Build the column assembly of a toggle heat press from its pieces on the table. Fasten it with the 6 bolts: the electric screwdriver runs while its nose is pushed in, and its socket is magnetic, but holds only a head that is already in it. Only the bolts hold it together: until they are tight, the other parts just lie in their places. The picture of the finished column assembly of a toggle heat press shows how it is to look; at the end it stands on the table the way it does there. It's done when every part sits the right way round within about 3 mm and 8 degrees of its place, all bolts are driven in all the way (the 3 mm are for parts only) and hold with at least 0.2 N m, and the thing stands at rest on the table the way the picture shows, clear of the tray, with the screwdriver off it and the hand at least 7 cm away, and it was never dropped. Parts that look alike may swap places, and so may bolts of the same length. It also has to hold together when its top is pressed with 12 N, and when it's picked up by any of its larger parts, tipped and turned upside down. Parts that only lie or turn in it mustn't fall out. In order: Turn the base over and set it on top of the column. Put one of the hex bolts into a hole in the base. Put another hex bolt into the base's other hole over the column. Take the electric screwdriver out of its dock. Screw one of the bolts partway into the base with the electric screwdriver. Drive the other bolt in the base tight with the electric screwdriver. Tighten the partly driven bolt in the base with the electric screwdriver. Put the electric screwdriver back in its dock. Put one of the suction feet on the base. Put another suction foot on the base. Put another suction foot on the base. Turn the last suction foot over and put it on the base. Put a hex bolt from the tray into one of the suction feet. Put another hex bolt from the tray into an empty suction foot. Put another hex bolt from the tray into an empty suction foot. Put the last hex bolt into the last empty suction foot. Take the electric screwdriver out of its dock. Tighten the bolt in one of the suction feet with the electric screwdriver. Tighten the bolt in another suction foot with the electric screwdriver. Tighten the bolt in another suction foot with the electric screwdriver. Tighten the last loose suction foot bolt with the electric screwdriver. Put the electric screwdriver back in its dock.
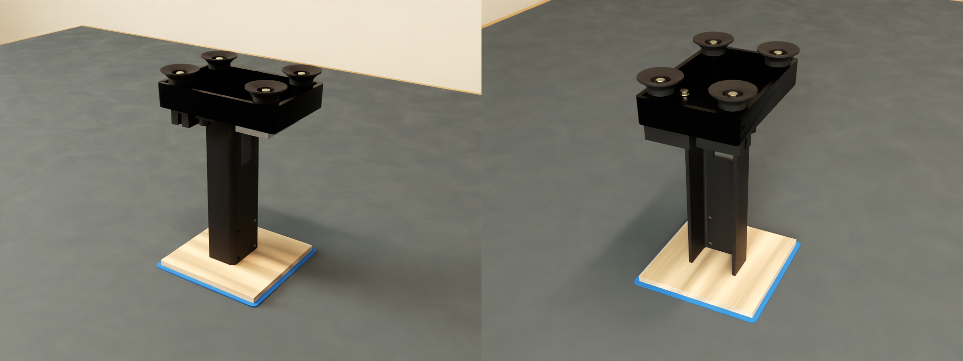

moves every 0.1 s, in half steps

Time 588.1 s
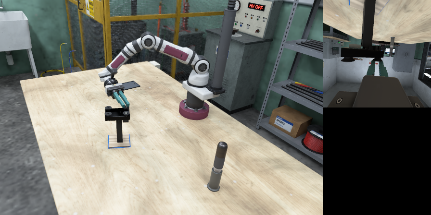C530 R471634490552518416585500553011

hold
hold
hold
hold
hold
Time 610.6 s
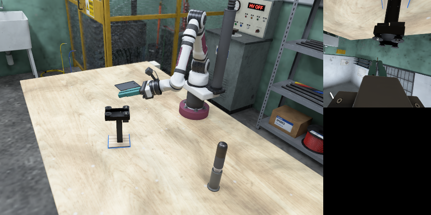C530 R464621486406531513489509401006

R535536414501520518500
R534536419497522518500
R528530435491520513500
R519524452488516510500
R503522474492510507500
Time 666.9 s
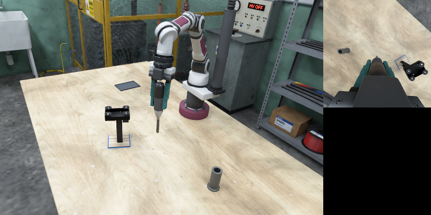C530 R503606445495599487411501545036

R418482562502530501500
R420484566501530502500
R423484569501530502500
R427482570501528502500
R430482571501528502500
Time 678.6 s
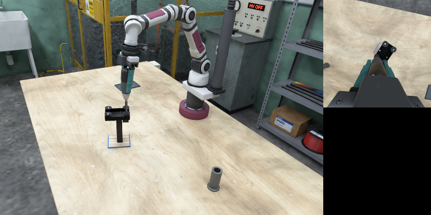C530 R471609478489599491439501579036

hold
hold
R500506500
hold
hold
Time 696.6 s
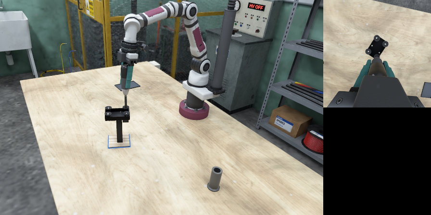C530 R469610490489599491439500579036

hold
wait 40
R500502500
R500486500
R496470499
R478460496
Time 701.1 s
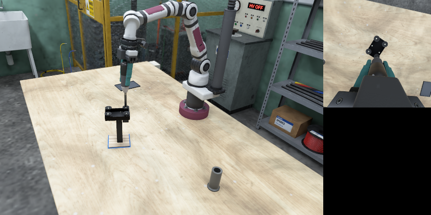C530 R468606490489599491439501579036

R458460492502500499500
R440470487
R430478483
R428486484
R438494487497500503500
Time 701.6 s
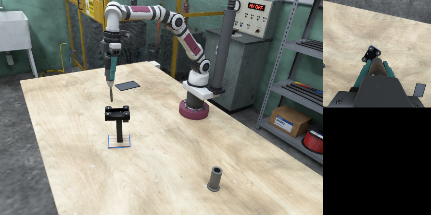C530 R452600487490599492439500579036

R463498494
hold
hold
R500498500
hold
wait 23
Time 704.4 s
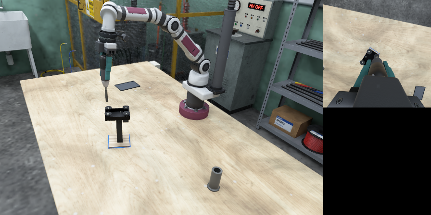C530 R449600486489599491439500579036

R502508501
R506518505
R507520504
R506520505
R504518501
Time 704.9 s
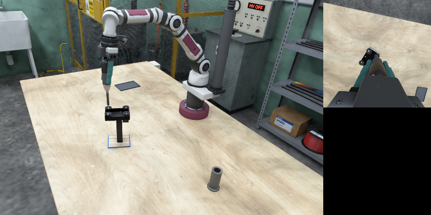C530 R450605487489599491439500579036

R501514502
R500508500
R501504502
R500502500
R500502500
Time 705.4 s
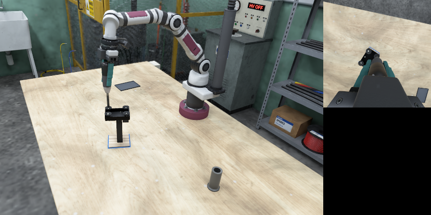C530 R450607487489599491439501579036

hold
R500500500
hold
R500500500
hold
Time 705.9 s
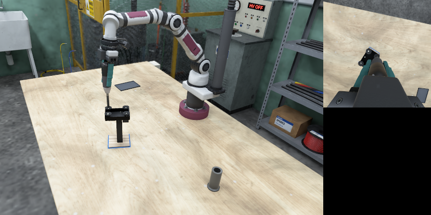C530 R450607487489599491439501579036

hold
R498498501
hold
hold
hold
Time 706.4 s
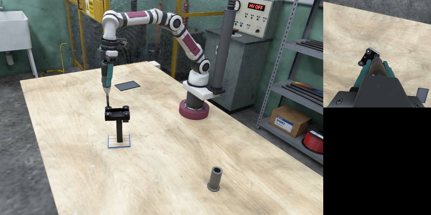C530 R450607487489599491439501579036

R500500500
hold
hold
R500502500
hold
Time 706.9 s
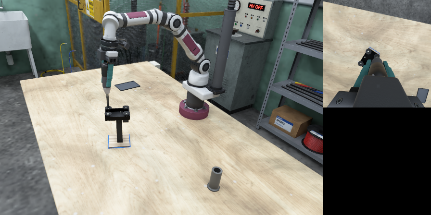C530 R450608487489599491439501579036

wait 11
R500500500
hold
hold
R500502500
R500504500
hold
R500506500
hold
hold
R500506500
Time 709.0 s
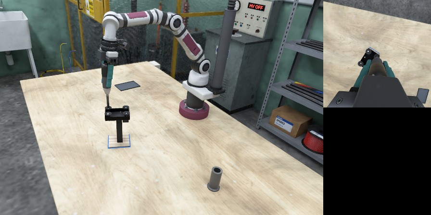C530 R450608487489599491439501579036

hold
hold
R500506500
hold
R500506500
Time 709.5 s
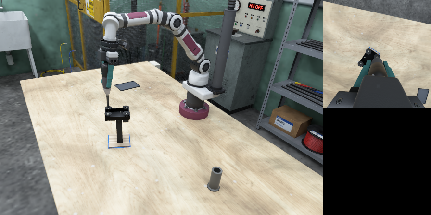C530 R450609487489599491439501579036

hold
hold
R500506500
hold
hold
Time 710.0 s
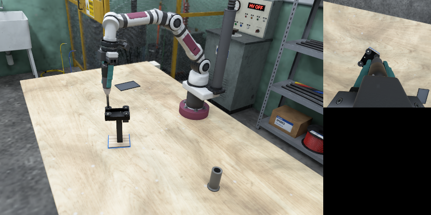C530 R450609487489599491439501579036

R500506500
hold
hold
R500506500
hold
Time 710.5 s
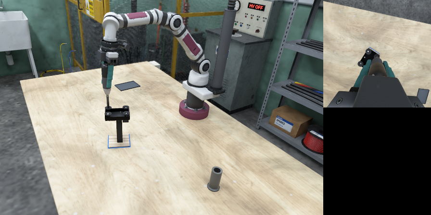C530 R450609487489599491439501579036

hold
R500506500
hold
hold
R500506500
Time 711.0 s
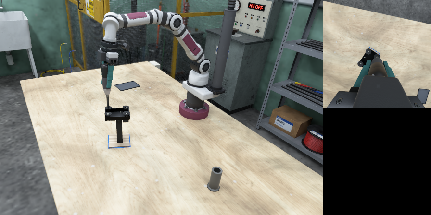C530 R450609487489599491439501579036

hold
hold
R500506500
hold
R500508500
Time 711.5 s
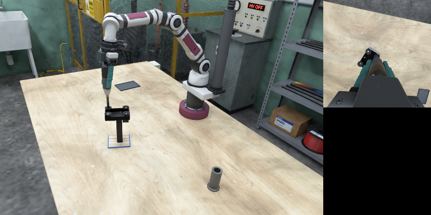C530 R450609487489599491439501579036

hold
hold
hold
hold
hold
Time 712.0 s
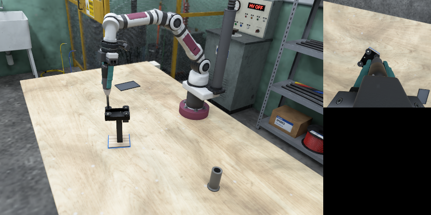C530 R450610487489599491439501579036

hold
R499508498
hold
hold
R498506501
